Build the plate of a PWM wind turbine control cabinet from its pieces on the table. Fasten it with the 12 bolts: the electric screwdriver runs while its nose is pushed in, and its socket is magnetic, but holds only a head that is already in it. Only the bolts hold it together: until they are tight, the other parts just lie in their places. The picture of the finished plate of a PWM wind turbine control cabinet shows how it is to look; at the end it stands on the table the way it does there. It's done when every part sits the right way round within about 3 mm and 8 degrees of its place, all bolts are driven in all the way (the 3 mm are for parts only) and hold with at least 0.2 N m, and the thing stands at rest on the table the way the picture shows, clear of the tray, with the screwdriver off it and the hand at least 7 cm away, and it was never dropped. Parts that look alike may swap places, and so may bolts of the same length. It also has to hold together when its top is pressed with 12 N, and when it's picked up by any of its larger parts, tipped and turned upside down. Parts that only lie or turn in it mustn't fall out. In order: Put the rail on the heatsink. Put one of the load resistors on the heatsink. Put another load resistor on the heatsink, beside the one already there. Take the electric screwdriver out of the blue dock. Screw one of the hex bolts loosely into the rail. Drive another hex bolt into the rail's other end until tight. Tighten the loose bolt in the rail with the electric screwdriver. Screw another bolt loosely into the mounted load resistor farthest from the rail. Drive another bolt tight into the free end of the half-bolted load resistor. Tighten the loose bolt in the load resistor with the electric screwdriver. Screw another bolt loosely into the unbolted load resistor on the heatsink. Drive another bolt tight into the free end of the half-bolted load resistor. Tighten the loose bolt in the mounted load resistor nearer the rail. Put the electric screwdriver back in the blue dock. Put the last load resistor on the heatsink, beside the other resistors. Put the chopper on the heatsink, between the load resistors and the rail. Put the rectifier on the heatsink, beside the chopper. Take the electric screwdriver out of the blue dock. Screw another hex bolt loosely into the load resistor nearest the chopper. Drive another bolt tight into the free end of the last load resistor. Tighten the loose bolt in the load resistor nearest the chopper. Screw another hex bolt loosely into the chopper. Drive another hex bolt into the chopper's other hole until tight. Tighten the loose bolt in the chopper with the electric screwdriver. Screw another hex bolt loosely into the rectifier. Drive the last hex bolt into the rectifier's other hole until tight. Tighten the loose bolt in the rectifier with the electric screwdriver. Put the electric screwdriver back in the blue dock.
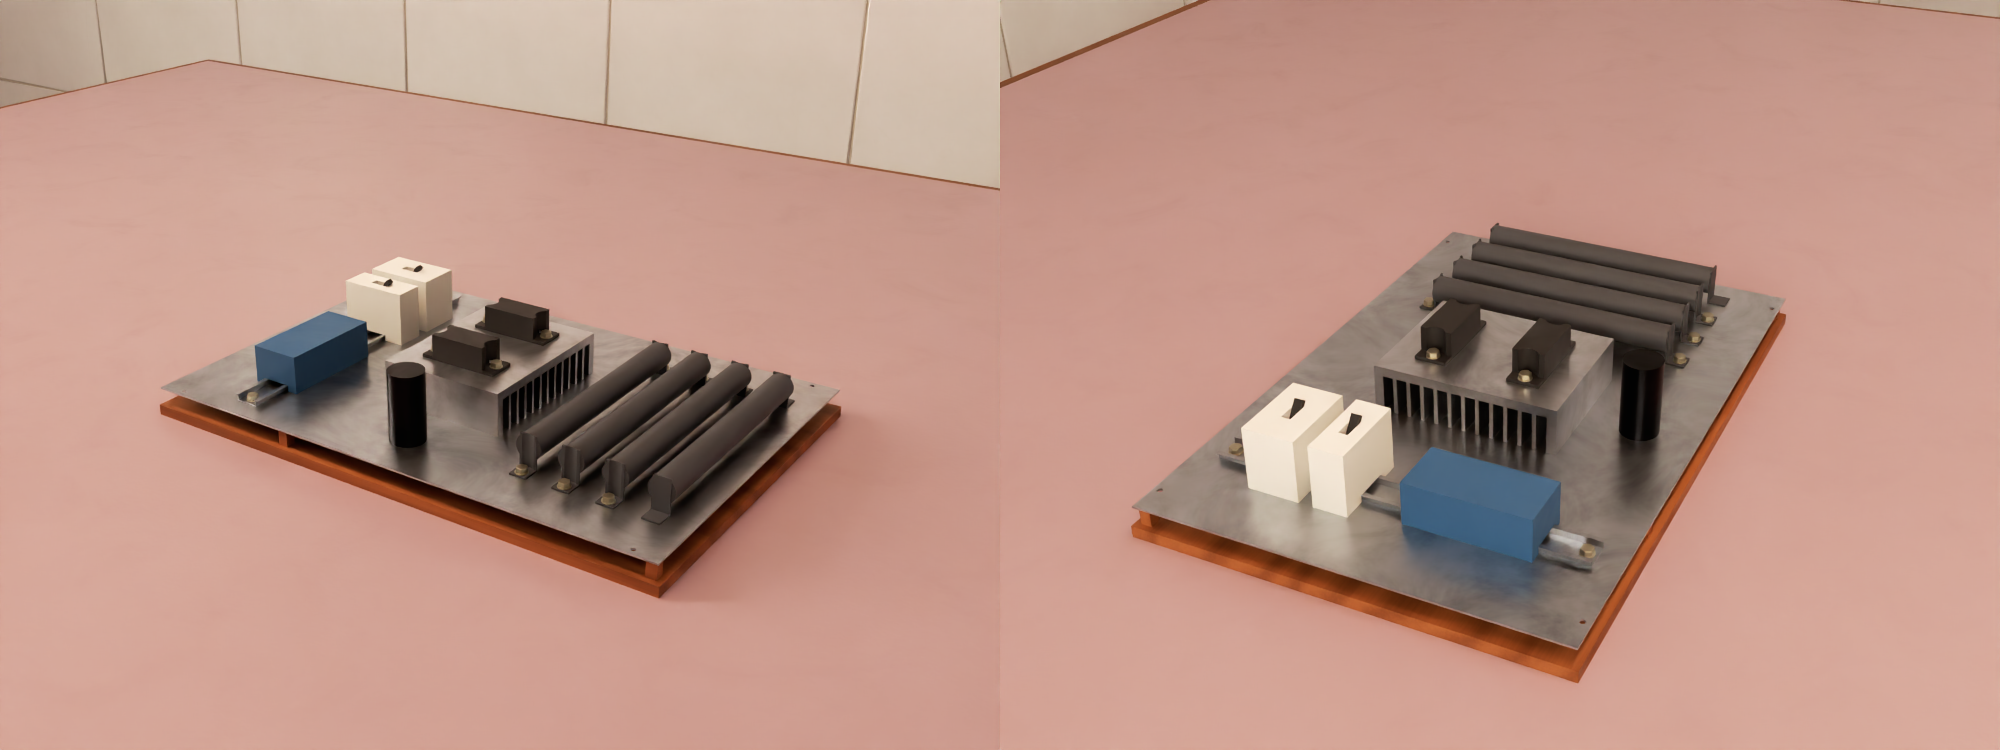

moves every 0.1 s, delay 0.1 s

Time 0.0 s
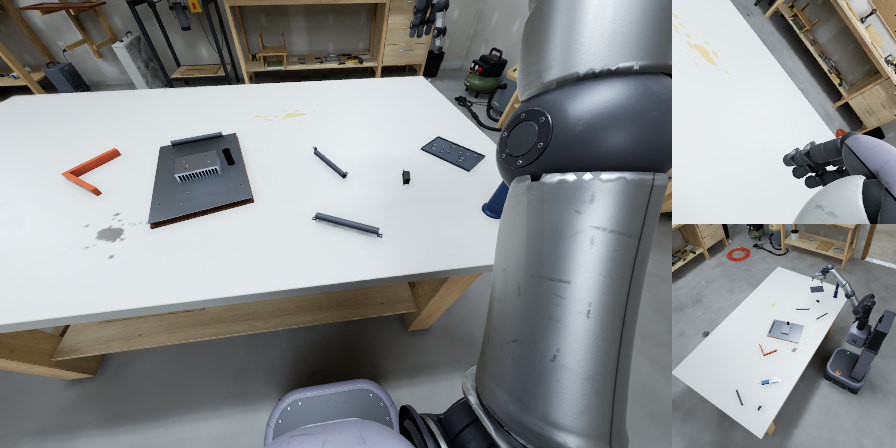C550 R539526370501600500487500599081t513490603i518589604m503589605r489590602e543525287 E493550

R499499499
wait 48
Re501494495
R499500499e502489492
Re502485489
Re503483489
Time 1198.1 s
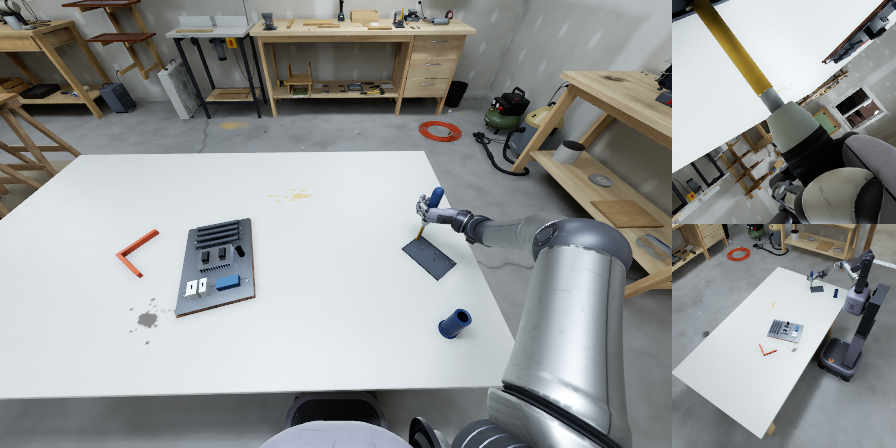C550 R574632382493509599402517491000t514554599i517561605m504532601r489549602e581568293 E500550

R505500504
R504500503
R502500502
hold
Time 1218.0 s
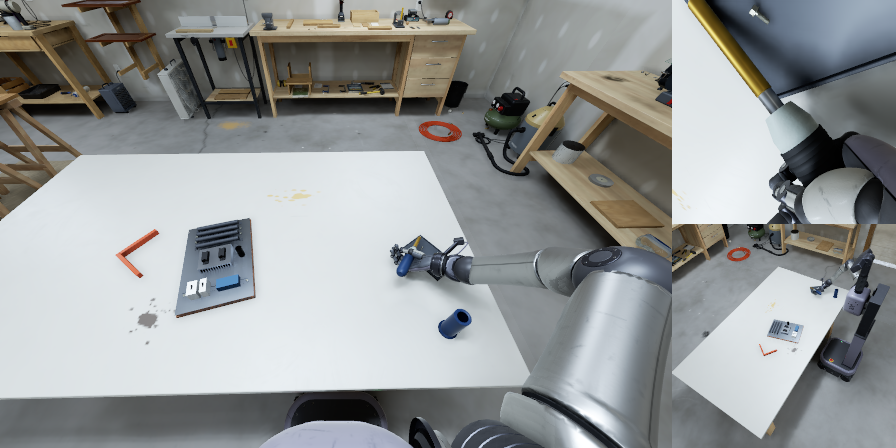C550 R549650352425483564475597497000t514554598i518561605m504533602r489549602e592571283 E500550

R497498497497498497500e500495499
R497499497495496493500
R497500497492495489500
R497502497489493485500
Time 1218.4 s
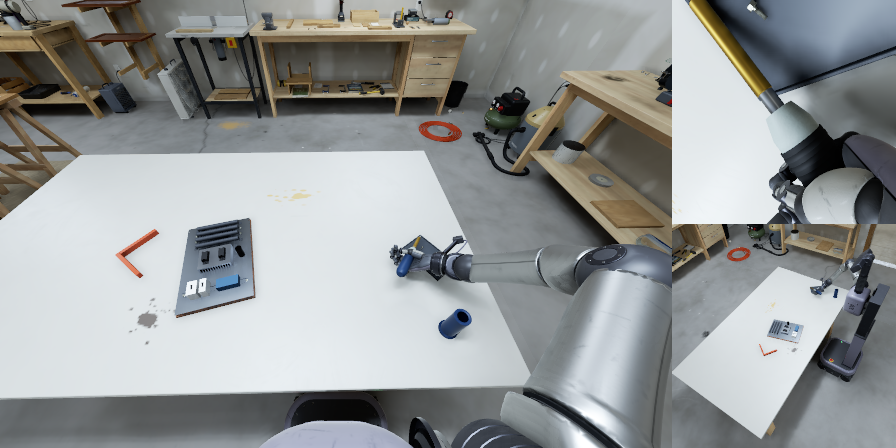C550 R548650351423488563479597493000t514554598i518561605m504533602r489549602e591570283 E500550

R497502498488492483500
R498503499487491481500
R498503499487491481500
R499503499487491481500
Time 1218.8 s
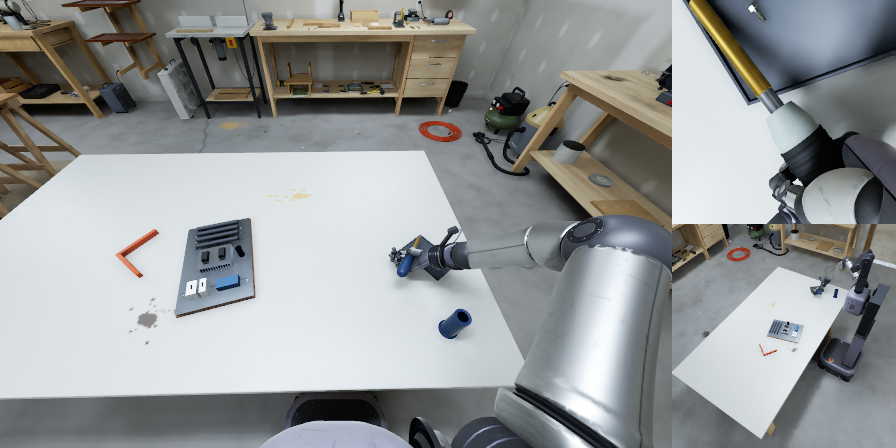C550 R547652350418510556498598480000t514554598i518561605m504533602r489549602e584562288 E500550

R499503498488492481500
R499503498488492481500
R499503498488491481500
R499503498487491481500
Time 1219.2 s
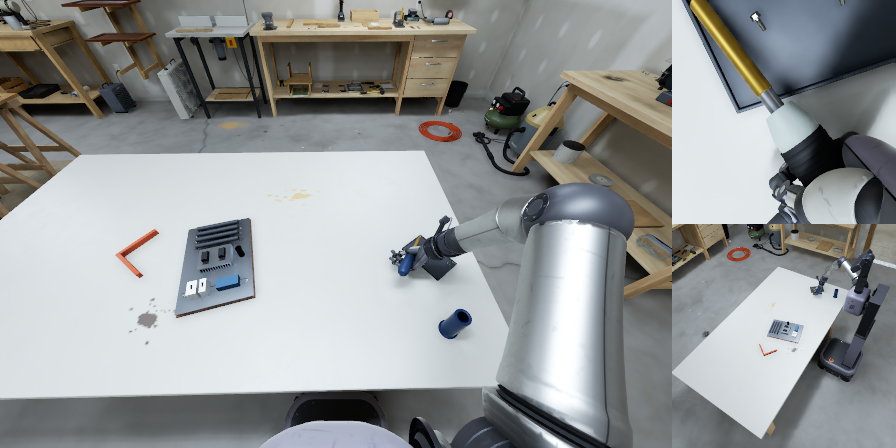C550 R547654349417533545520592467000t514554598i518561605m504533602r489549602e571555295 E500550

R499503497487491481500
R499503497488492482500
R500502497490493485500t503516490
R500502498492495488500e468504507
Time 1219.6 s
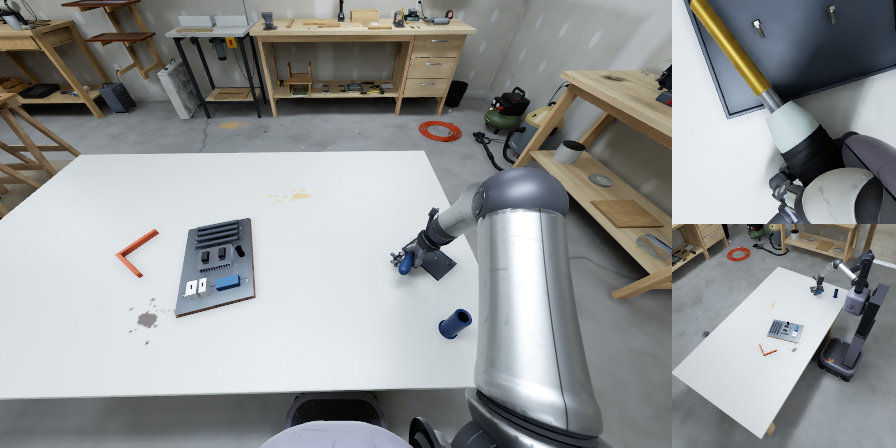C550 R547656348422555531540581458000t514554598i518561605m504533602r489549602e556553300 E500550

R500502499
R499502501i499494499e484506504
R501501502
R502500503
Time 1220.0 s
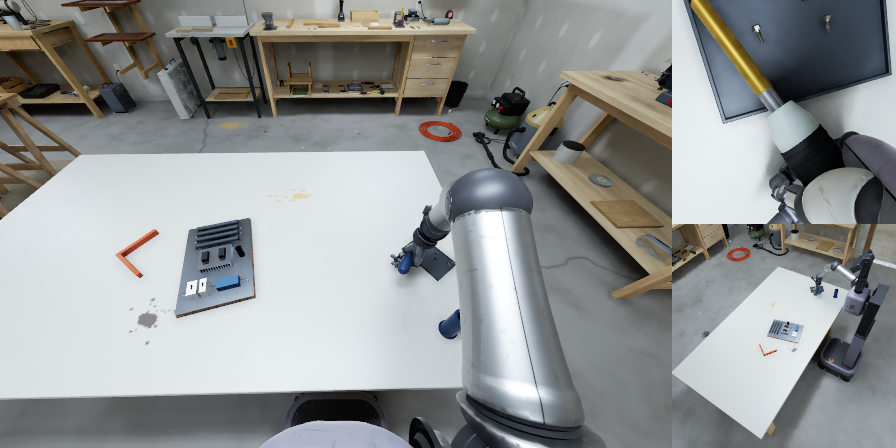C550 R548658348426562525548576455000t514554599i517561605m504533602r489549602e548555301 E500550

R502499502t502517489
R501499501502500501500
R500499502505502505500
R499498502508505509500
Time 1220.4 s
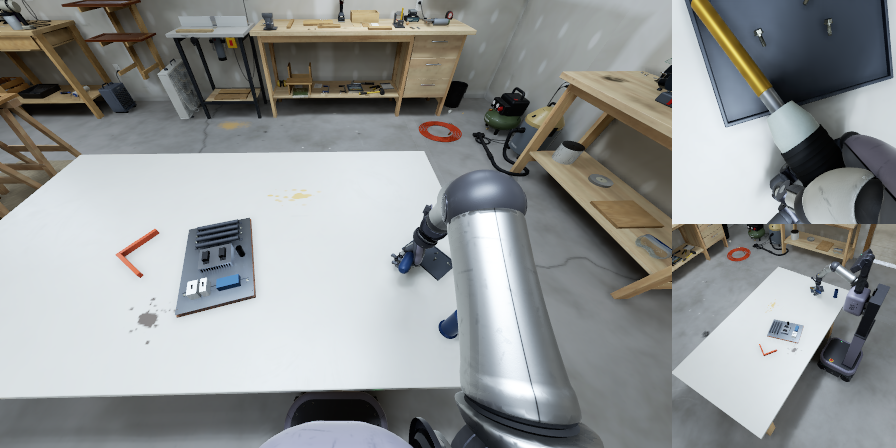C550 R548658349426562526548576456000t514554598i517561605m504533602r489549602e547556302 E500550

R499497503511507512500
R499496503512507514500
R500496502512507515500
R500496502512507516500
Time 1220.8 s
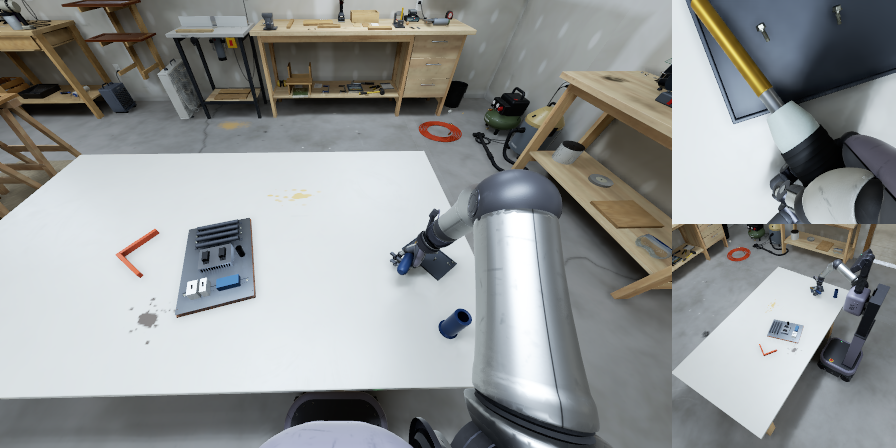C550 R548657350421548538534586462000t514554598i517561605m504533602r489549602e555555300 E500550

R500495502512507516500
R500495502510506515500
R498496500507504510500
R497497499504503507500
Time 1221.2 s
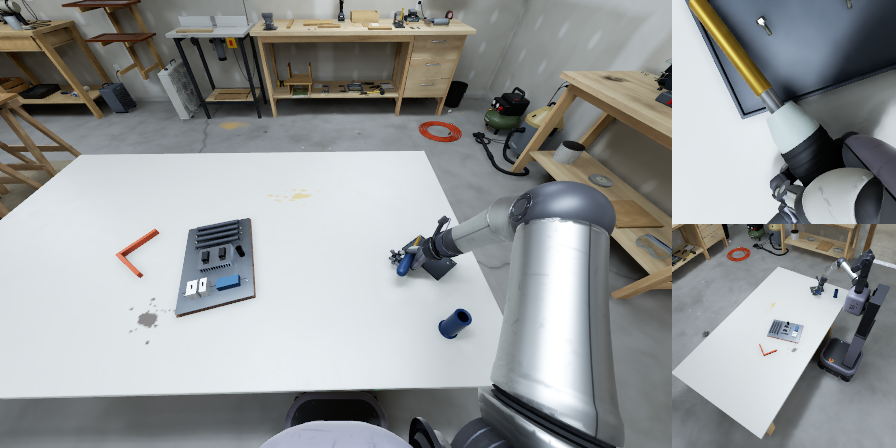C550 R547655351418530549517594471000t514554598i517561605m504533602r489549602e568556297 E500550

R497497499504503506500
R498496499504503507500
R501496500
R502497501
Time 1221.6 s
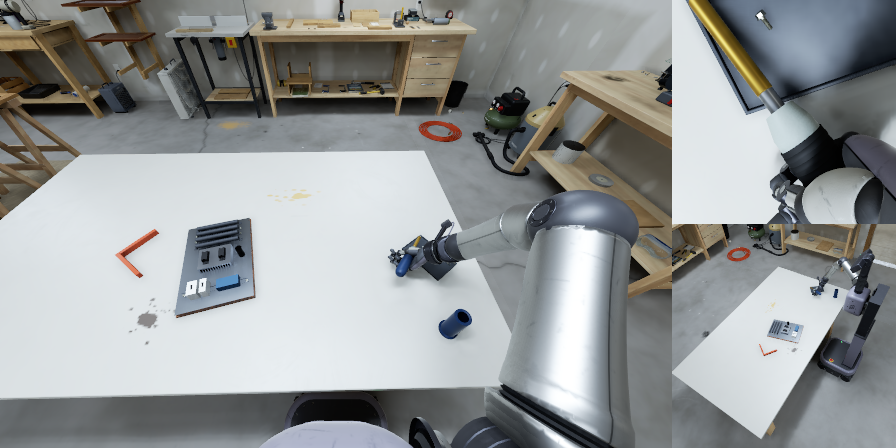C550 R547654351418521553509597476000t514554598i517561605m504533602r489549602e573557294 E500550

hold
Rt502516490
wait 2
Rt502517489
hold
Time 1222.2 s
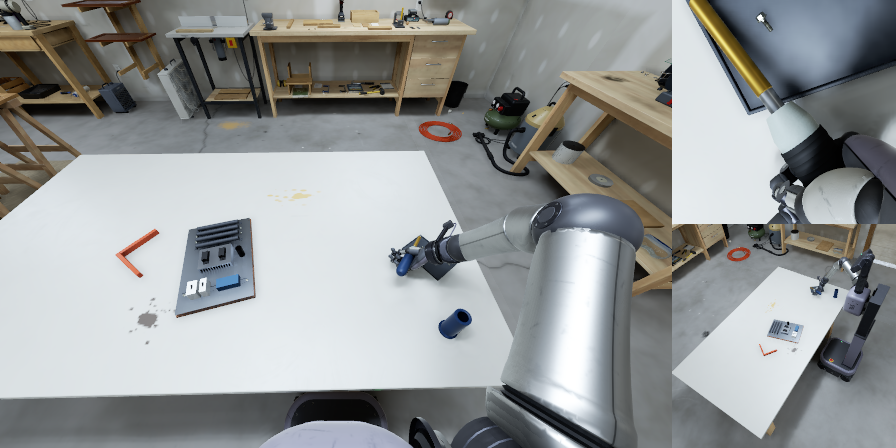C550 R547654351418519554507597476000t514554598i517561605m504533602r489549602e575558294 E500550

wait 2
R498499498
R498498498502501503500
R498496499505503509500
R500495500507504511500
R503496501
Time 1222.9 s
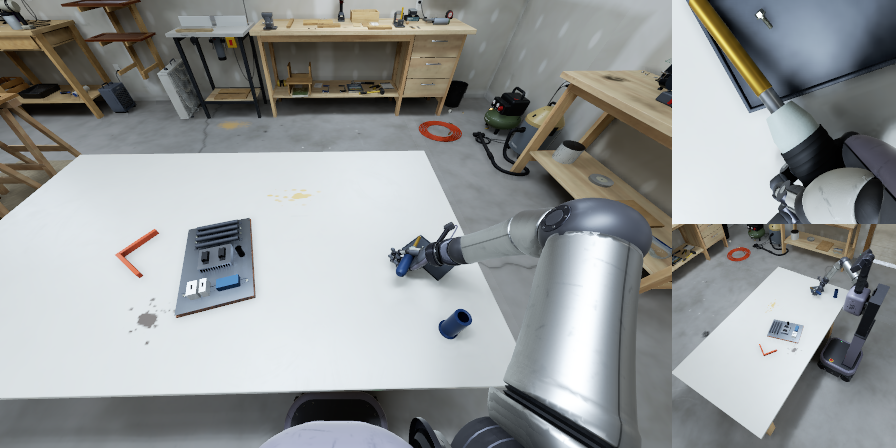C550 R547653351418514556502598479000t514554598i517561605m504533602r489549602e577559292 E500550

R503497502503502504500
R502498502
hold
hold
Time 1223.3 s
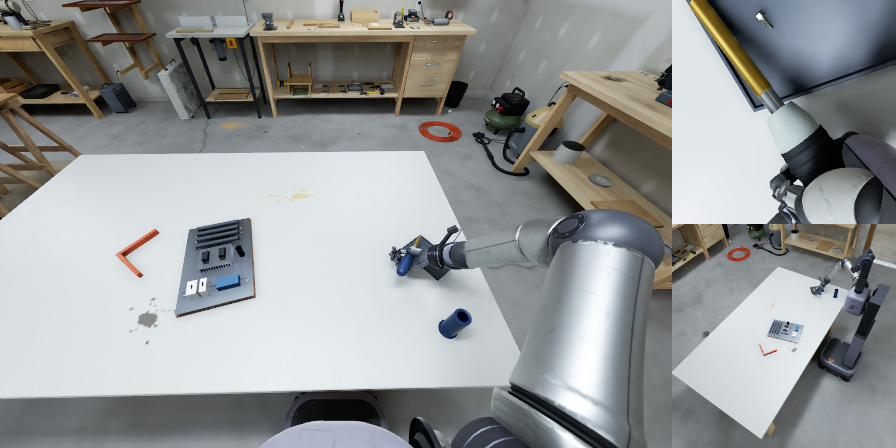C550 R548652352419507558496599483000t514554598i517561605m504533602r489549602e581561291 E500550

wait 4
R499500500
R498500498
R497498498502501504500i501495500
R498496499505503509500
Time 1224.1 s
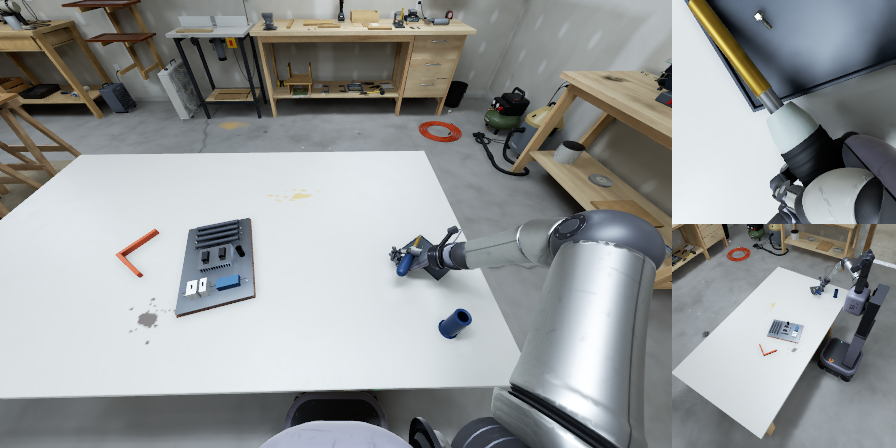C550 R548652352419507558496599483000t514554598i517561605m504533602r489549602e582562290 E500550

R500495500506504511500t502516490
R503496501i500494499
hold
hold
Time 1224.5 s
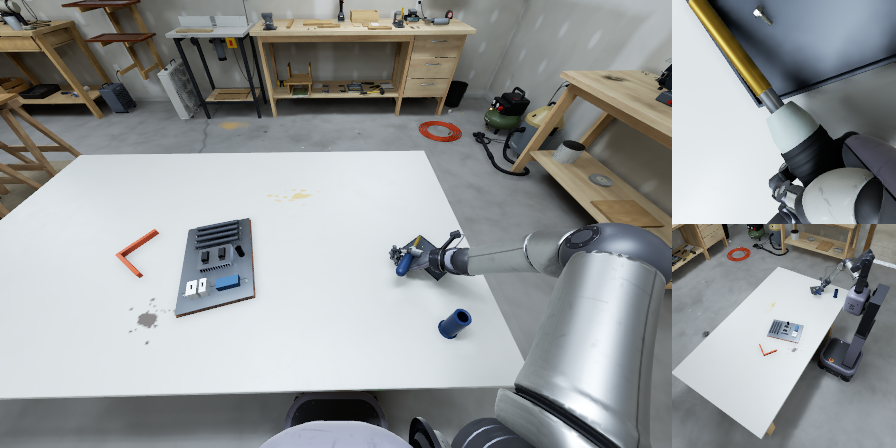C550 R548651352421495561486598489000t514554599i518561605m504533602r489549602e585565288 E500550

Rt502517489
hold
hold
hold
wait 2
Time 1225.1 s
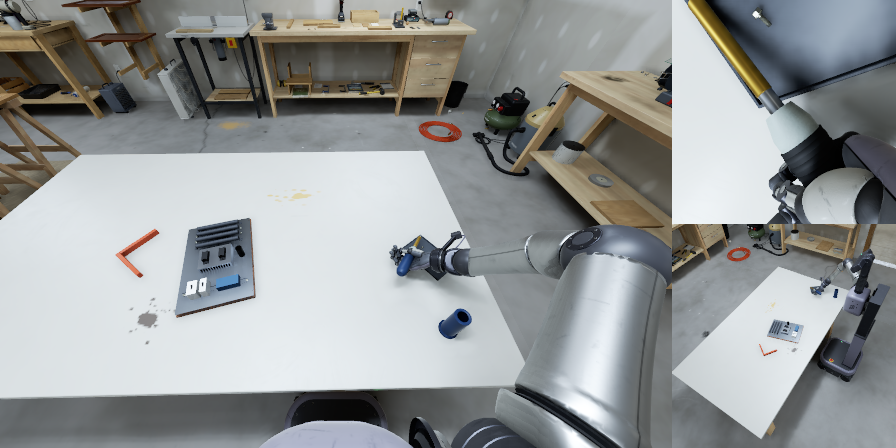C550 R548651352421495562485598490000t514554598i518561605m504533602r489549602e586565288 E500550

R498499499
R497499498501500501500
R498497498504502506500
R500495498506504510500
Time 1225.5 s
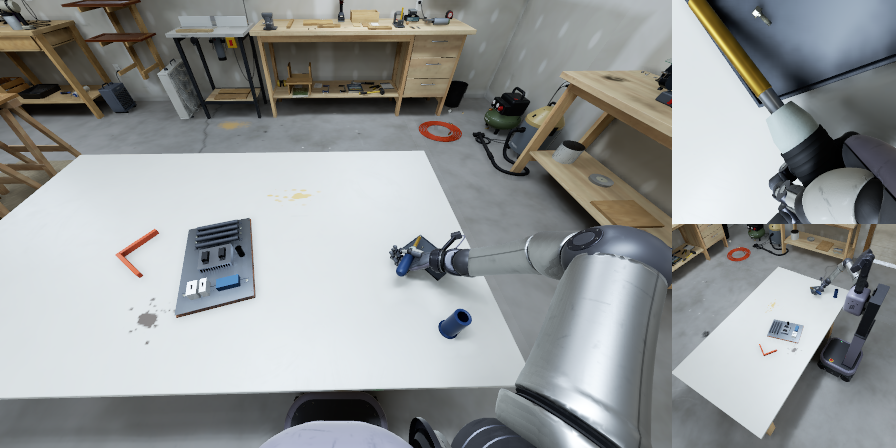C550 R548651352422494562485598490000t514554598i518561605m504533602r489549602e586566287 E500550

R502495500506504509500
R503497501504503506500
hold
hold
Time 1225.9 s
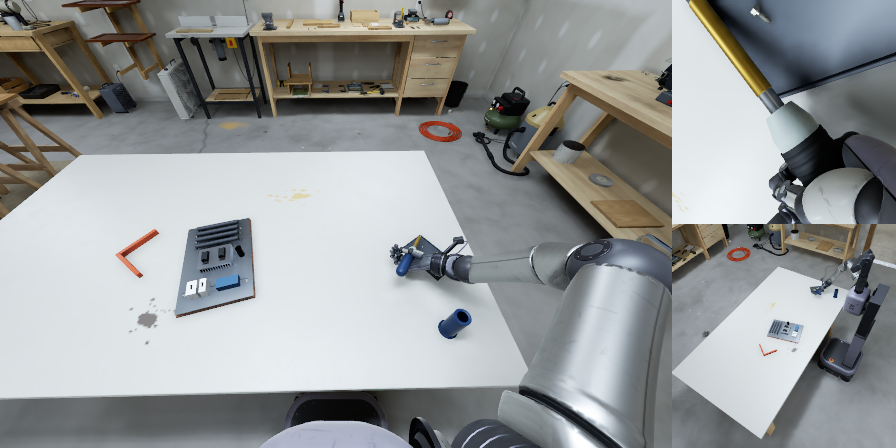C550 R549650352425483564475597497000t514554598i518561605m504533602r489549602e589569285 E500550

hold
hold
Rt503516490
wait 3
R498499499
R496499498
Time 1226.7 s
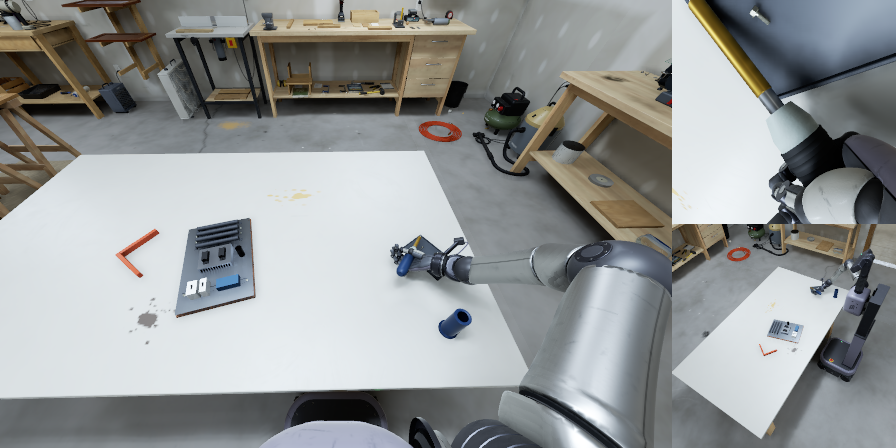C550 R549650352426482564475597498000t514554599i518561605m504533602r489549602e590570285 E500550

R496498497
R497497496498499499500t502517489
R498497496496498496500
R498498497494496492500
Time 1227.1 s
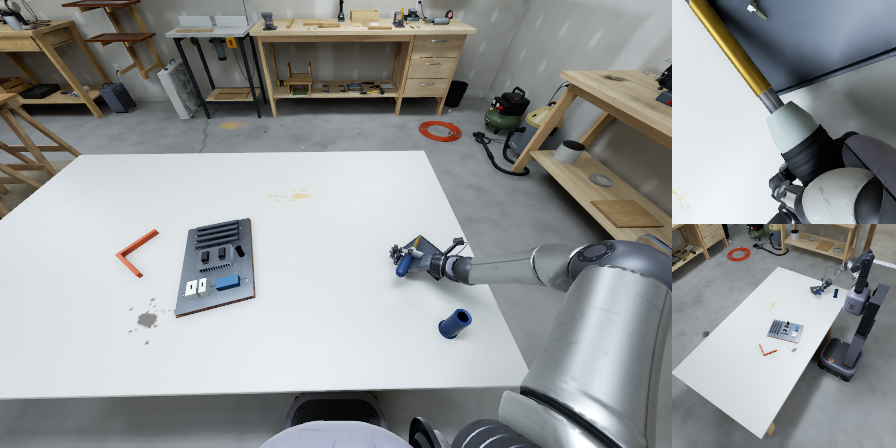C550 R548650351425483564475597497000t514554598i518561605m504533602r489549602e590569285 E500550

R498500498492494488500
R498502499489493485500t502516490
R498503499488492483500
R498503499487491482500e468477518
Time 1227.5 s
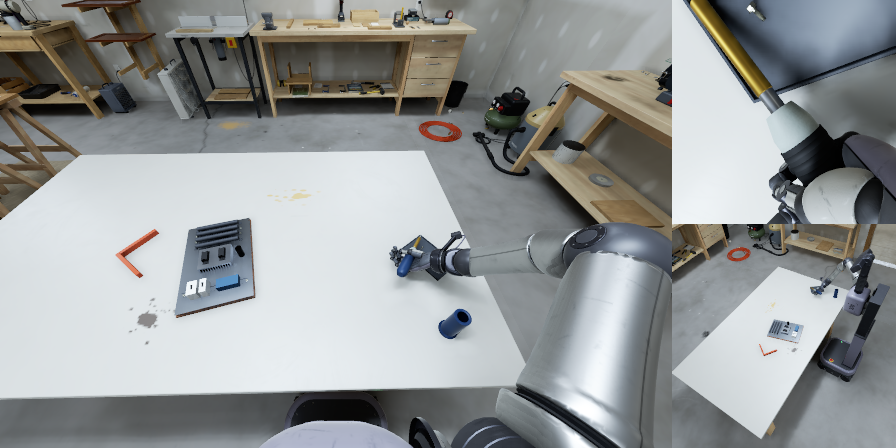C550 R548651350420498560488598486000t514554598i518561605m504533602r489549602e586564287 E500550

R498504499487491481500
R498504499487491481500
R498504498488491481500
R498503497488491481500
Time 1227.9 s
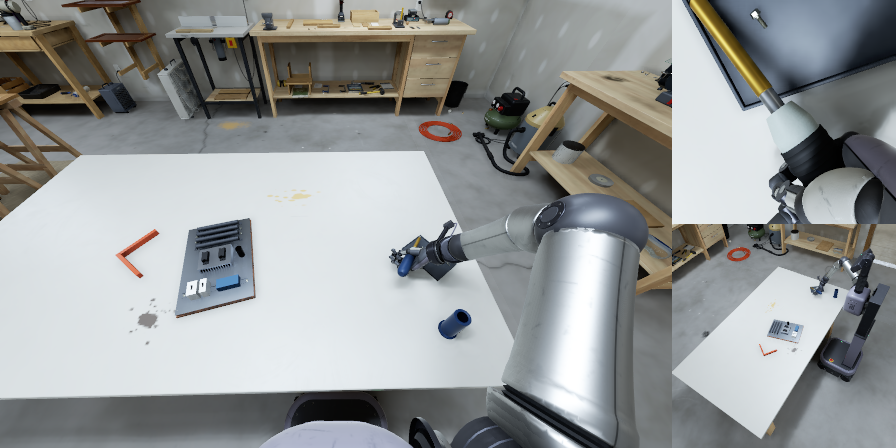C550 R547654350417522550509596472000t514554599i518561605m504533602r489549602e575558293 E500550

R499503497488492481500
R500503497487492481500
R500503497487492481500
R500503497488492482500
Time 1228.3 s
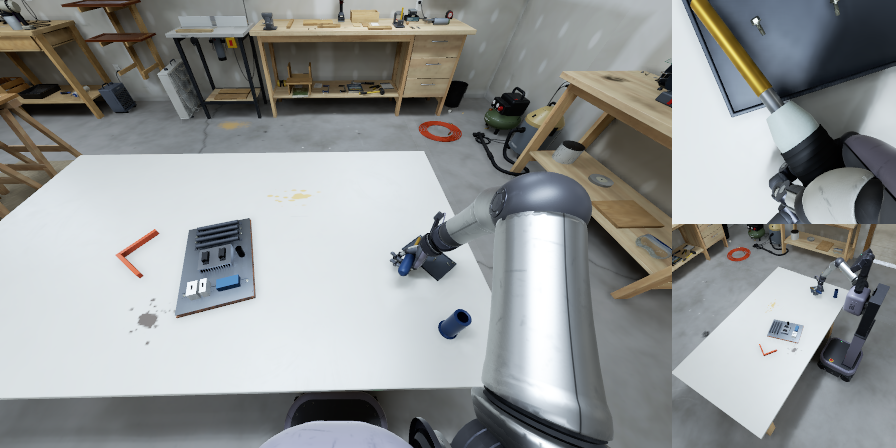C550 R547656349419545538531587462000t514554599i518561605m504533602r489549602e561554298 E500550

R499502497490493485500
R499501498493495489500t503517489
R499501500496497493500
R500501501
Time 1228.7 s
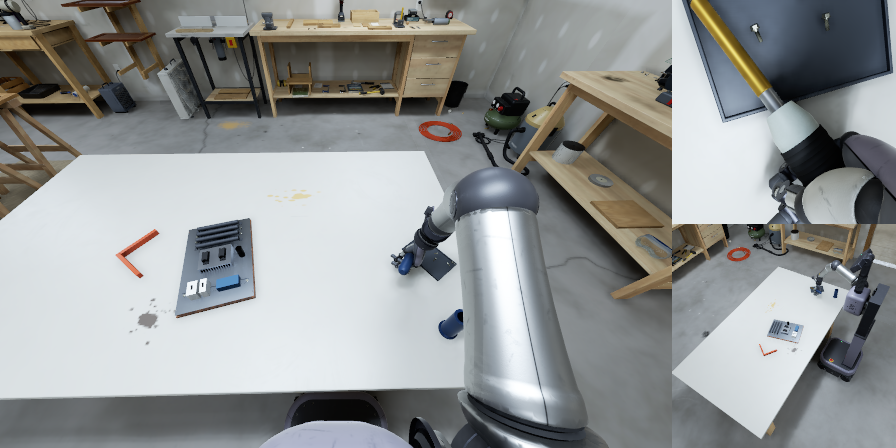C550 R548657348425561527546577456000t514554598i518561605m504533602r489549602e549554301 E500550

R502501502
R503500503t502516490
hold
hold
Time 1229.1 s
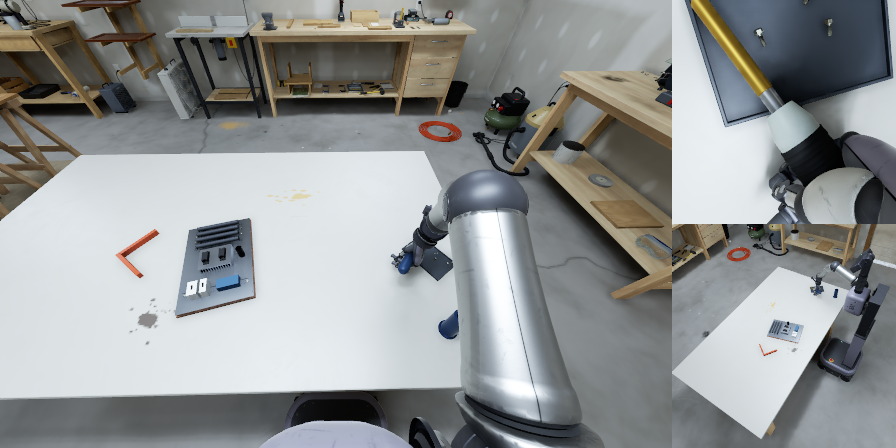C550 R548658349426562526548576455000t514554598i518561605m504533602r489549602e547556302 E500550

Rt502517489
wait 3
Ri499494499
R499499500
R497499498
R496499498504501503500
R496498499508504508500
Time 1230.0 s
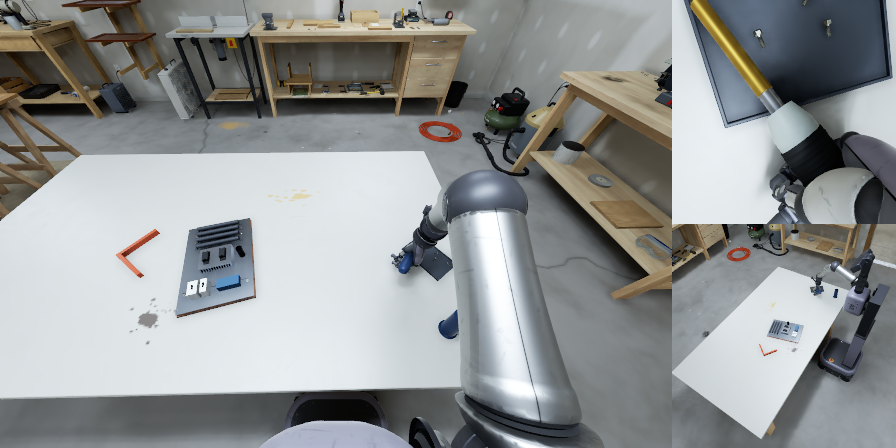C550 R548658349426562526548575455000t514554598i517561605m504533602r489549602e547556302 E500550

R498497500508505509500
R500497501506503507500
R501498501
hold
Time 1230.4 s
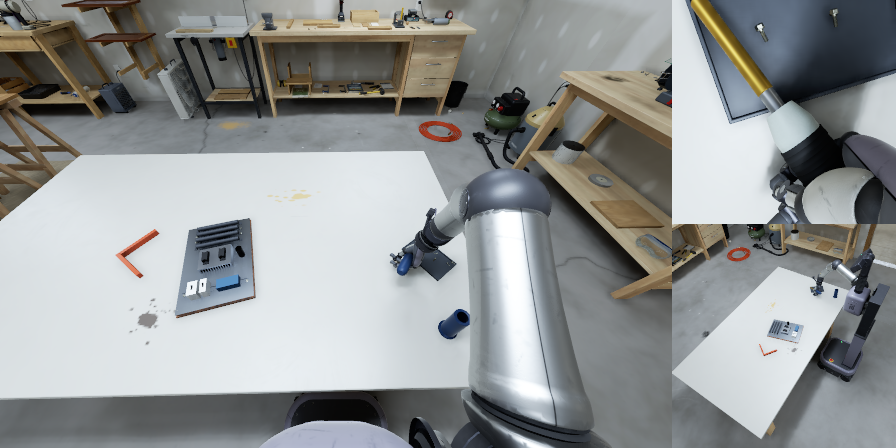C550 R547658349423554533540582460000t514554598i517561605m504533602r489549602e553555301 E500550

hold
hold
hold
hold
hold
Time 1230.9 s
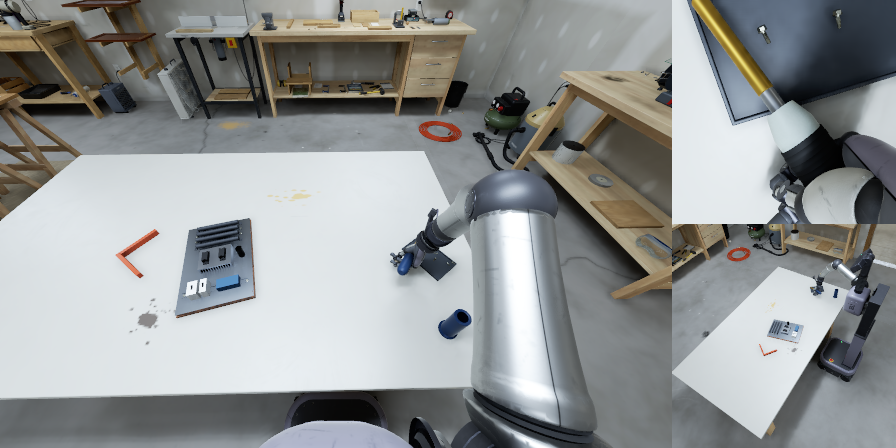C550 R548658350422553534539583461000t514554598i517561605m504533602r489549602e554555300 E500550

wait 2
R499498499
R499497498t502516490
R499495497
R499492496m501494496
R498487495t502517489
R498481494
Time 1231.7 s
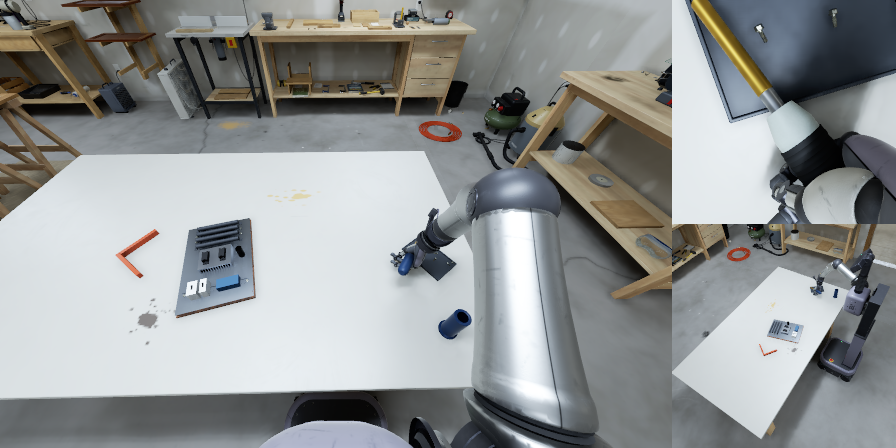C550 R548656349422553534539583461000t514554599i517561605m504532601r489549602e554554300 E500550

R498481494
R499484495m501495497
R499490496
R500494498499501500500
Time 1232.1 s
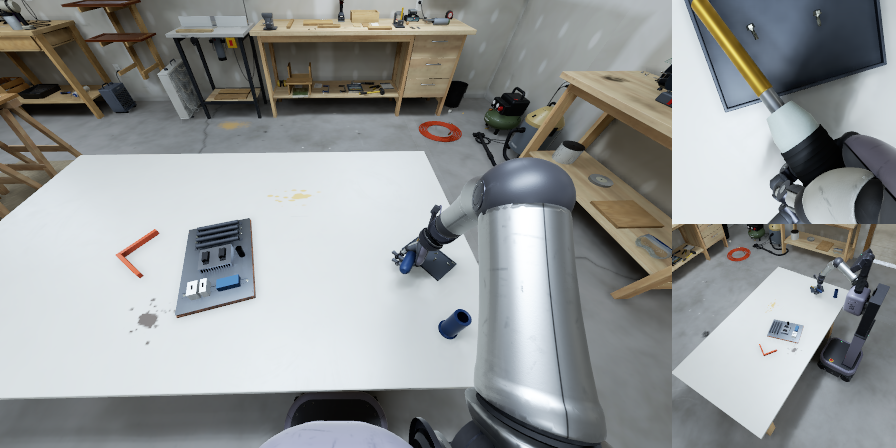C550 R547651348422553534539583461000t514554598i517561605m504532601r489549602e553549298 E500550

R500496499498504500500
R501496501497508501500
R503494502496513502500
R506493504494517503500
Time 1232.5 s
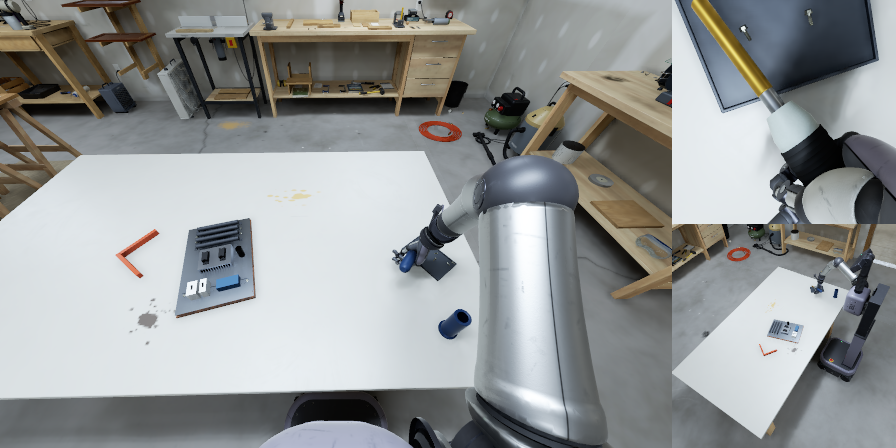C550 R548650348423553537536583457000t514554598i517561605m504532601r489549602e553548298 E500550

R507491505493520504500
R506490506492522505500
R506489506492523505500
R507489505492524505500
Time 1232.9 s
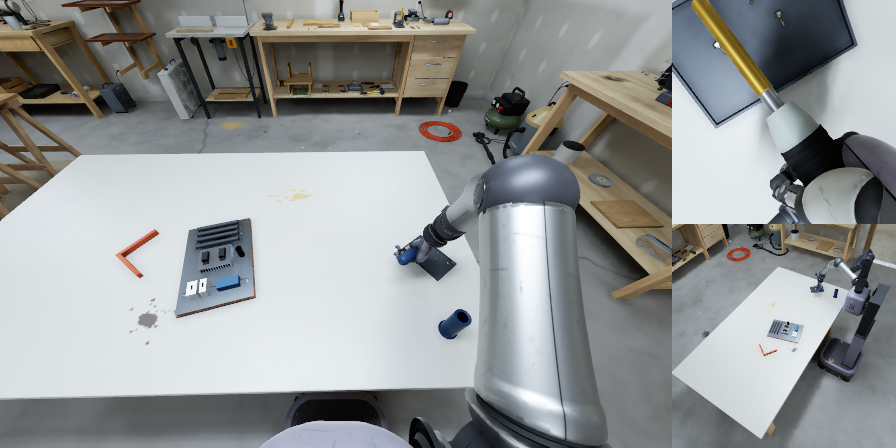C550 R550648350430552549521580444000t514554598i517561605m504532601r489549602e553548298 E500550

R507489505492524505500m501495498
R507489505492524505500
R507490505493523505500i501494499
R507490505493523506500m501494496
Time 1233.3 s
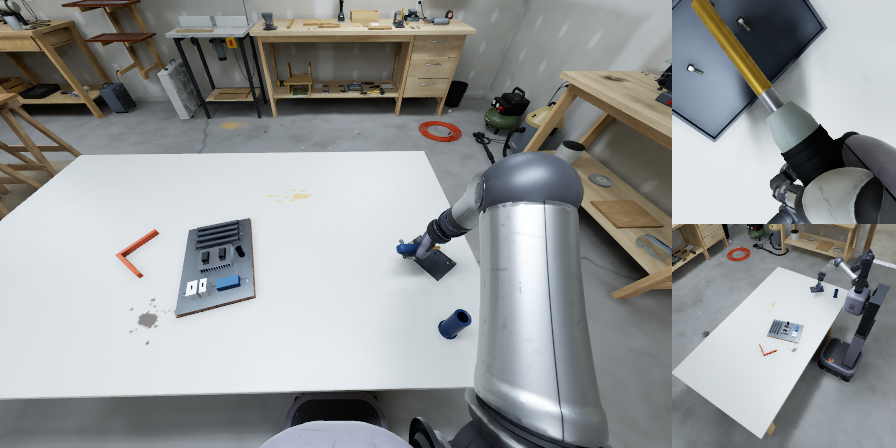C550 R553645352442553562500576435000t514554598i517561605m504533602r489549602e552547297 E500550

R507491505494523507500
R507491505495523508500
R507491505496523509500e511496495
R506491505497523509500
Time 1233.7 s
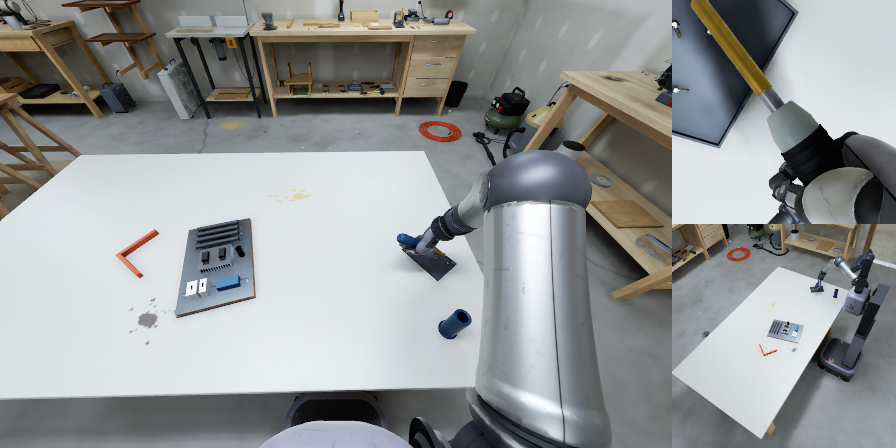C550 R556643355455553571477571433000t514555598i518561605m504532601r489549602e553546297 E500550

R506490505497524509500m501495497
R506489505497524509500
R506489506496524509500
R506489506497523509500
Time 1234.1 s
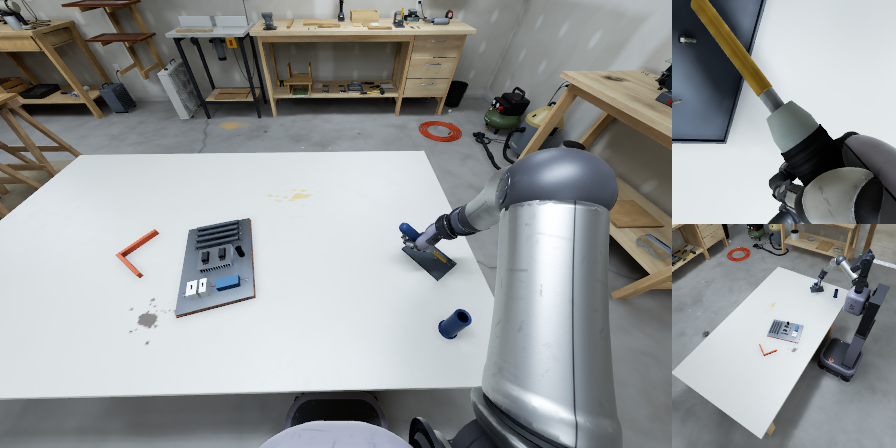C550 R559640357469552580453565440000t514555598i518561605m504532601r489549602e556544295 E500550

R506490506497523509500
R506491506499523509500
R505491506500523509500
R505491506501523509500
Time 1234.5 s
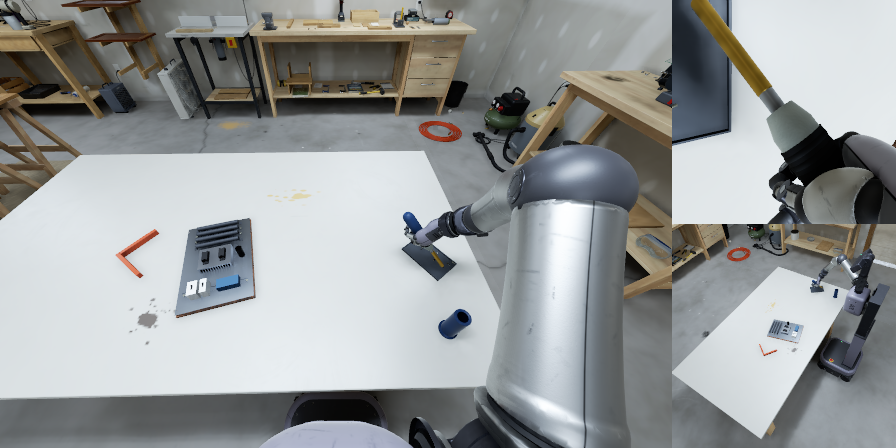C550 R562638359485551585433558453000t514555598i518561605m504532601r489549602e558543294 E500550

R505490506502524509500m501495498
R506490506502524509500
R506490507503523509500e516495489
R506490506503523509500m501494496
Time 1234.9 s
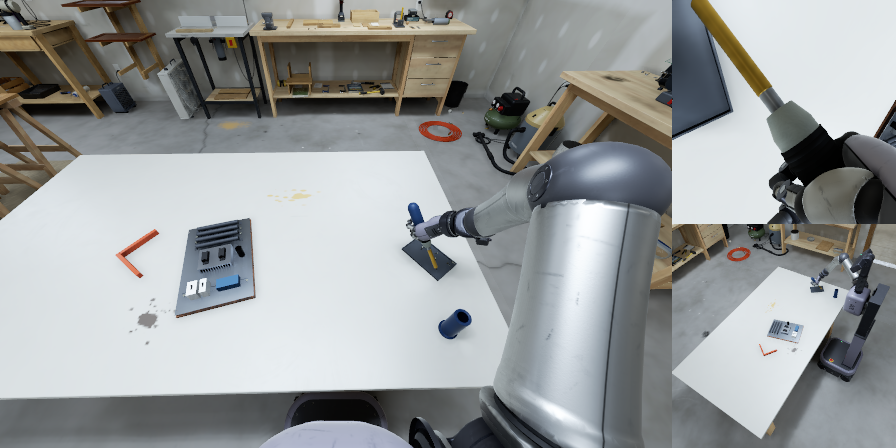C550 R564635362503549587418551474000t514555598i518561605m504533602r489549602e561540291 E500550

R506490506503523509500m501493496
R505490506503522509500
R504491505502519508500
R503493504502515506500
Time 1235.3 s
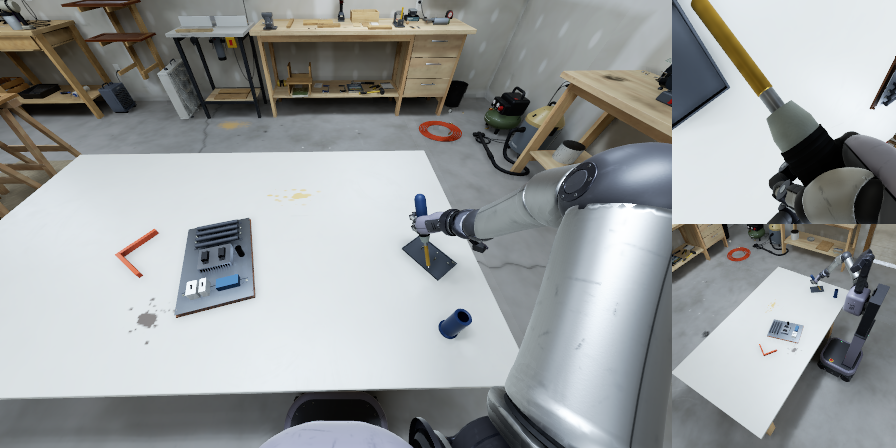C550 R567632364520547586410543498000t514555598i518561605m504533602r489549602e566539288 E500550

R502495502501511504500
hold
hold
R499497499500501501500
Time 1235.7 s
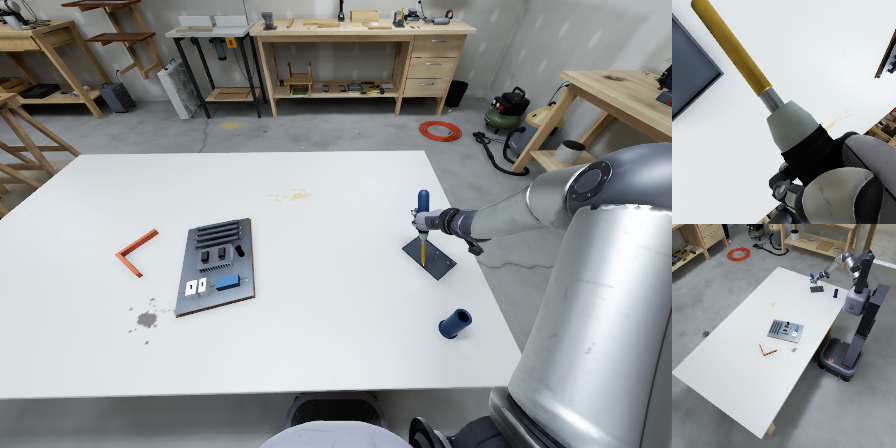C550 R568631365528546584408539509000t514555598i518561605m504533602r489549602e567538287 E500550

hold
R499498499
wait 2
Ri499495500
Rt503516490
Rm501493495
Ri500493499
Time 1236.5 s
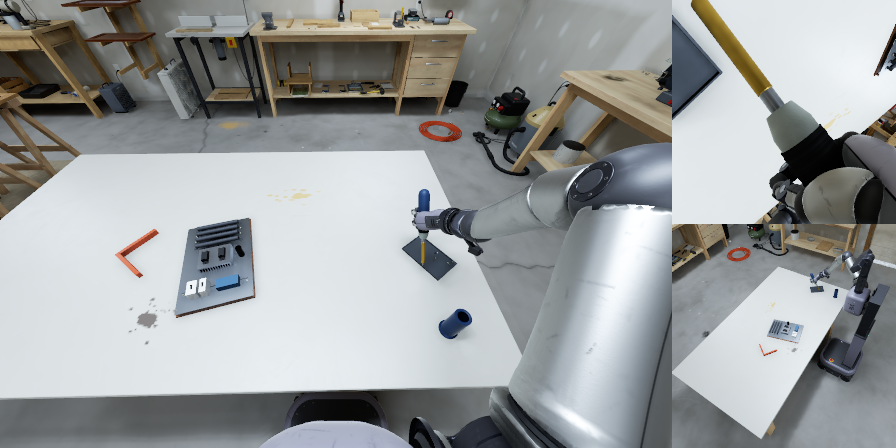C550 R568630365528546584408538510000t514554599i517561605m504532601r489549602e567538287 E500550

hold
Rt502517489m501495497
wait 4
B500502500
B500508500
Rm501495498 B500517500
B499526500
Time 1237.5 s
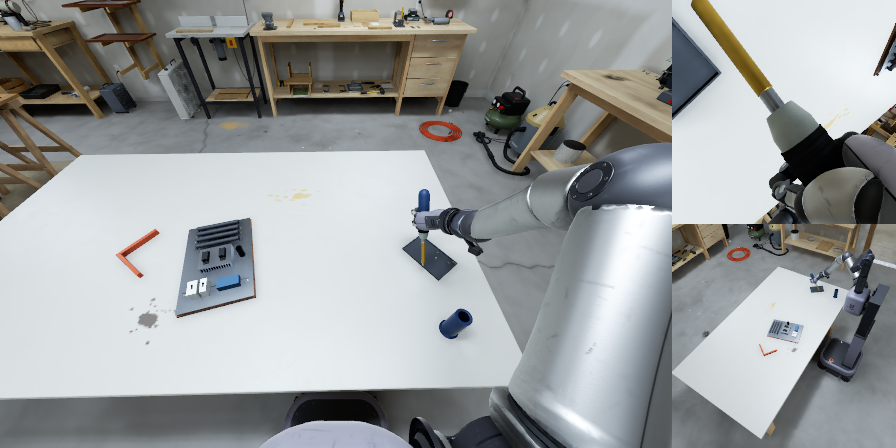C550 R568631365528547584408538510000t514554598i517561605m504532601r489549602e566538287 E500550

B499533500
Rm501494496 B499540499
B499547499
B499554499
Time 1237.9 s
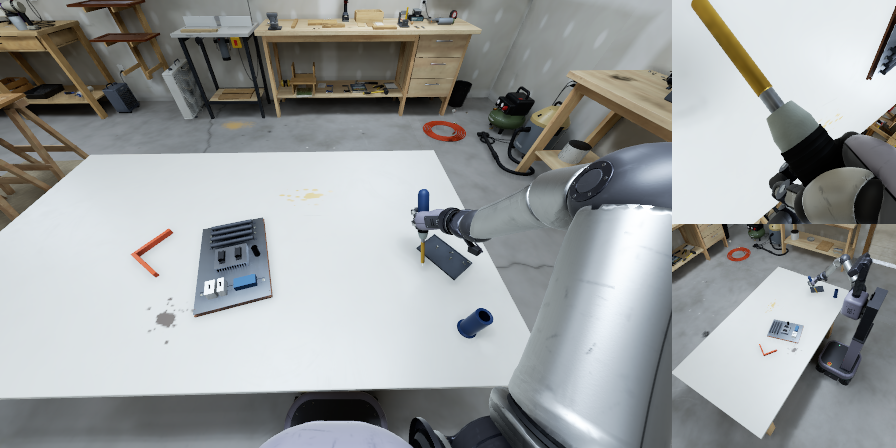C550 R568630365528546584408538509000t514554598i517561605m504533602r489549602e567538287 E500550

B499559500
Rm501495497 B498563500
B498566499
B499568499
